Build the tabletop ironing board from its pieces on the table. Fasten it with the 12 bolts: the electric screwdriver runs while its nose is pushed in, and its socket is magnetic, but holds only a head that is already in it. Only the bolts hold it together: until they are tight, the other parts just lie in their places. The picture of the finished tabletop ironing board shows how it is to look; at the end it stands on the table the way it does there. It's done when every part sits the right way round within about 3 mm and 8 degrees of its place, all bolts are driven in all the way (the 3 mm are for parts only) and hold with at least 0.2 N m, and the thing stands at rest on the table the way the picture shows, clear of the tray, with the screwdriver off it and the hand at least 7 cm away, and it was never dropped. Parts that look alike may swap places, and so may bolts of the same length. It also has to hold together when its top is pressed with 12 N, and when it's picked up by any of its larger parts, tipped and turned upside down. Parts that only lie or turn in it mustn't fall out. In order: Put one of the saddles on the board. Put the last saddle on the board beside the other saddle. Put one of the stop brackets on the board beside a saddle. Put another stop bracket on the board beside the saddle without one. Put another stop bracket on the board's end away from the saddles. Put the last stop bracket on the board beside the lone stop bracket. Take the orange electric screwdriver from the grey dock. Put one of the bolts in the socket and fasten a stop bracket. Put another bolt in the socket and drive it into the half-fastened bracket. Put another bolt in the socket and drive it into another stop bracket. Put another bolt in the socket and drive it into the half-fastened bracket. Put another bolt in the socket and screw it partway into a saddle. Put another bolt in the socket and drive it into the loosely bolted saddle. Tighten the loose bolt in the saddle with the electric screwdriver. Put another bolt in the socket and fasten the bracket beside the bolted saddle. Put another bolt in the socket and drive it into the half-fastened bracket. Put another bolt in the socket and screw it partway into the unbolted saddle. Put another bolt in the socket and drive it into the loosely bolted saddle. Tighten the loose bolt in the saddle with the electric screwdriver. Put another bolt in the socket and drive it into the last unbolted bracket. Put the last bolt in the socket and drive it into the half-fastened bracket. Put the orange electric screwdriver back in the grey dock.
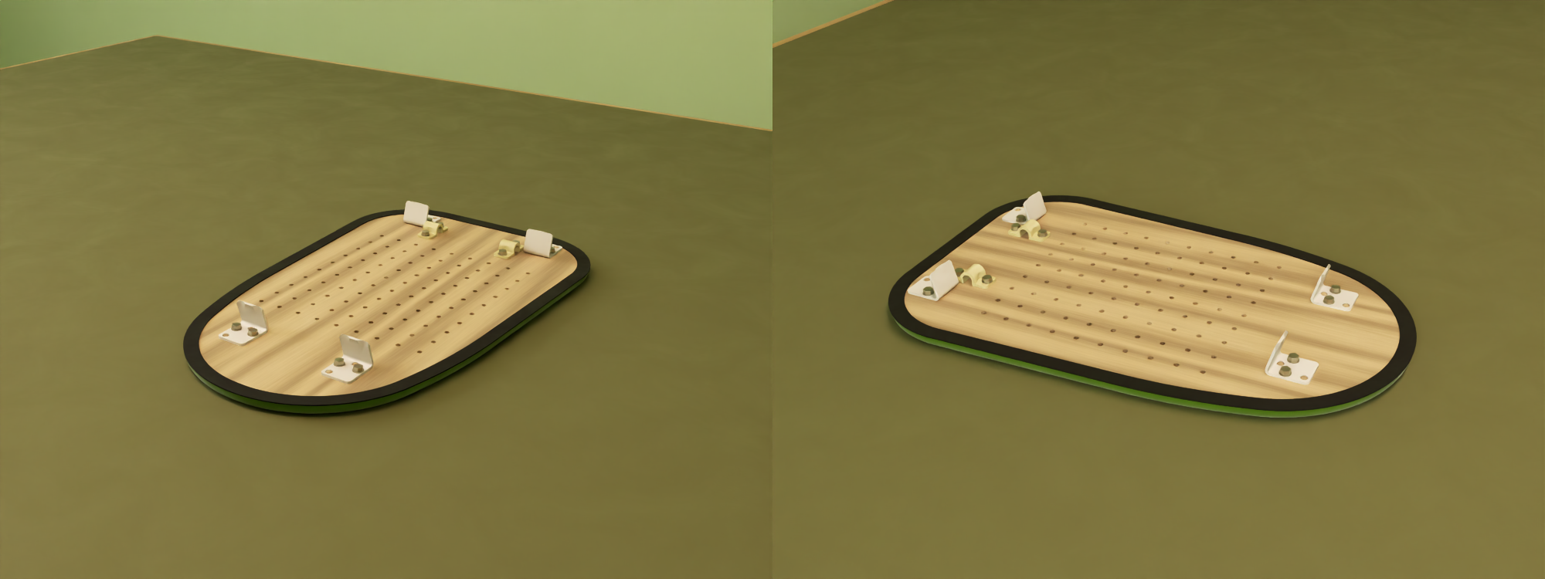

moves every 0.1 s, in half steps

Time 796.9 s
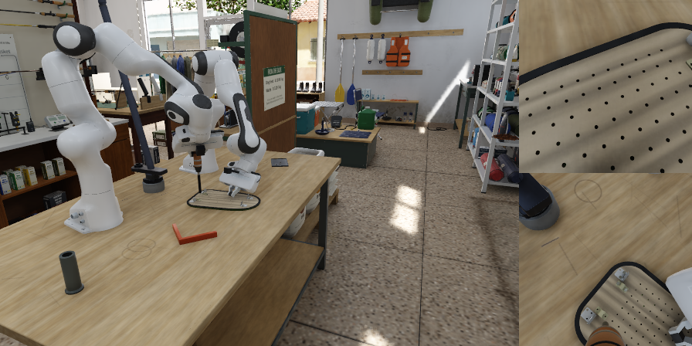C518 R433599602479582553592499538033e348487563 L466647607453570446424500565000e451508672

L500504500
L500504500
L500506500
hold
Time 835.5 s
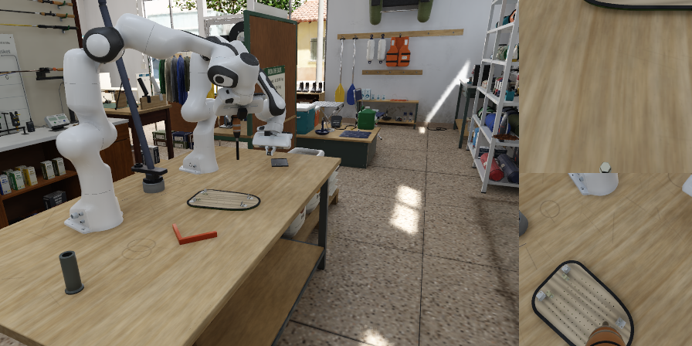C518 R475564608478582552592500539033e373491559 L511622683479578441406500533002e447491714

L462476390465518516500
L460478391465516516500
L460480394465516516500
L459482397466516517500
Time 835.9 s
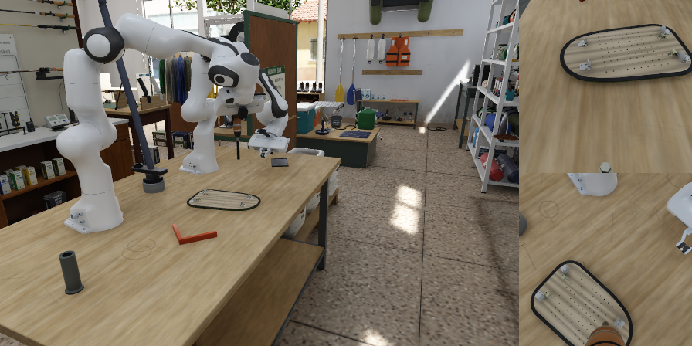C518 R476564608478582553592500539033e373491559 L502617658461556427411500546002e450492708

L458484395467516519500
L456486396469516518500
L453488398471514517500
L454490400473514518500e528528449
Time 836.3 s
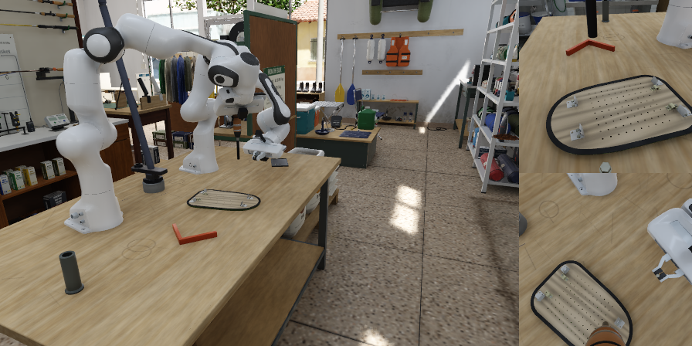C518 R476563608478582553592500539033e373491559 L492614636447534423418500557002e456496700

L455494401474512519500
L457494409478510517500
L458494420482508513500
L460496431488506507500
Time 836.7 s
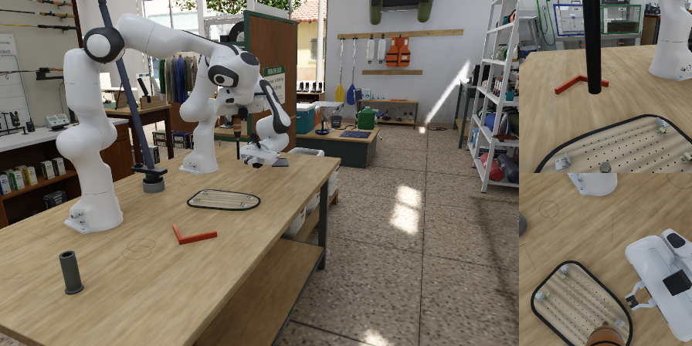C518 R476564608478582553592500539033e373491559 L483613618438517424423500563002e461502691

L463500443494502506500
L468500456498500504500
L478500469
L486500483
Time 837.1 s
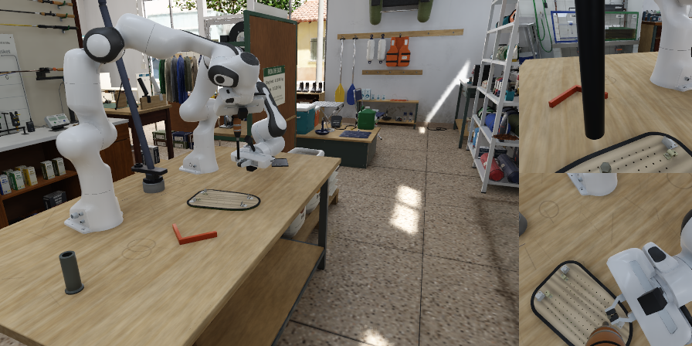C518 R476564608478582553592500539033e373491559 L477613609437515424423499564002e460503687

hold
hold
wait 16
R499502503
R501506509
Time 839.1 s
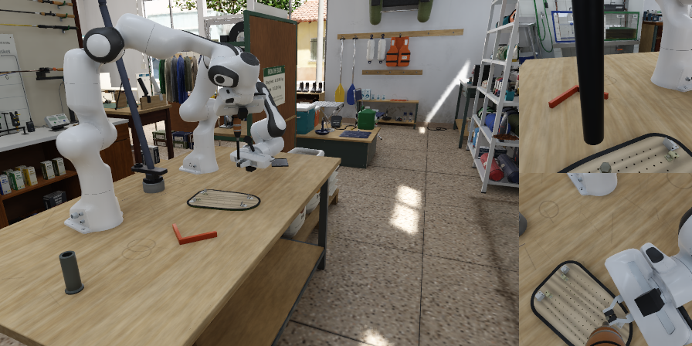C518 R476564608478582553592500539033e373491559 L477613609437515424423499564002e460503687

R500510512
R499512510
R500510507
R500508504
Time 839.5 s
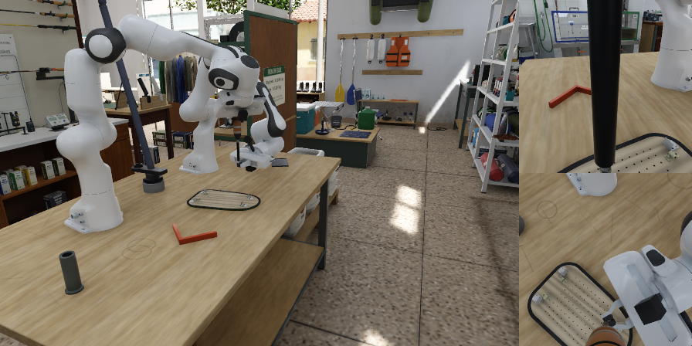C518 R476566610478582553592500539033e374491559 L477613609437515424423499564002e460503687

R500506500
R501506497
R502504499
R500506500
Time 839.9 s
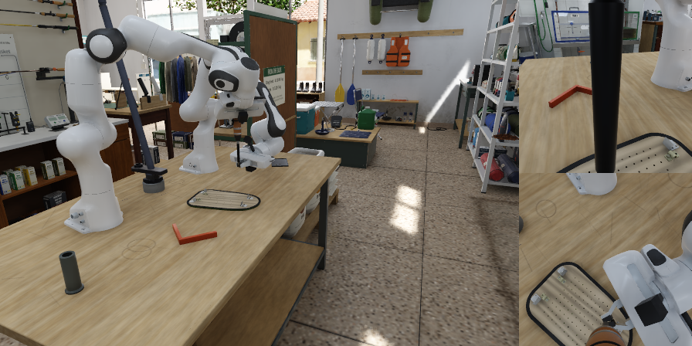C518 R476568610478582553592500539033e375491559 L477613609437515424423499564002e460503687

R500506500
hold
R499506498
R499508498
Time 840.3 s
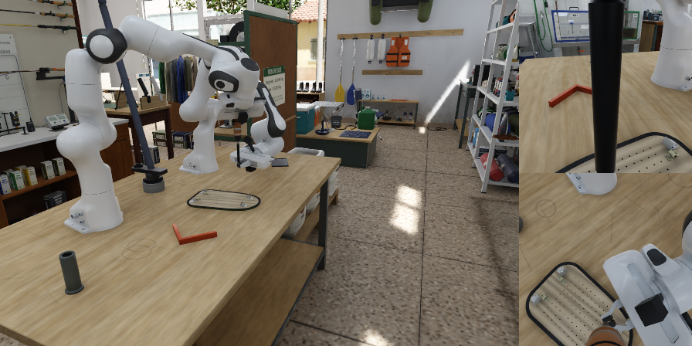C518 R476568610478582553592500539033e375492559 L477613609437515424423499564002e460503687

R499510498
R499512498
R499510498 L500496500495500503500
L499496498489500509500
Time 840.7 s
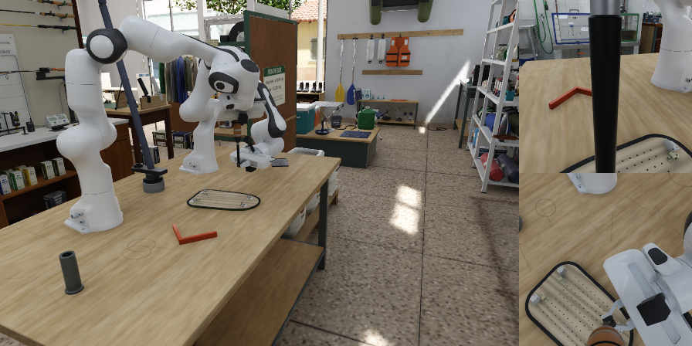C518 R476569610478582553592500539033e375492559 L477613609437513424423500564002e460503687

R500508500 L499498498484500512500
L499496498484500512500
R501504502500500500500 L500496500489500509500
R500498500
